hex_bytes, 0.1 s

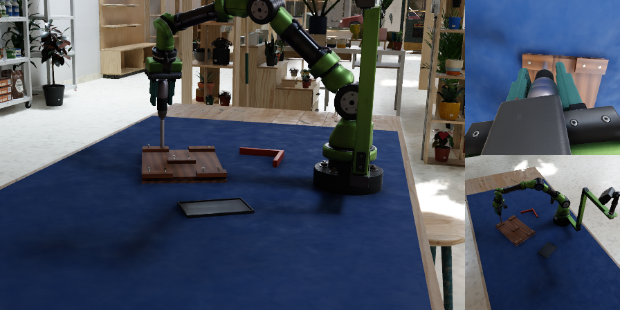R -198 271 1798, -9 96 25, 93 -1 37, 37. Camera 434, 1 23 97, 100 -2 0

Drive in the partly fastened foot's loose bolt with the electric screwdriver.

8098147D481D7FA806FFF
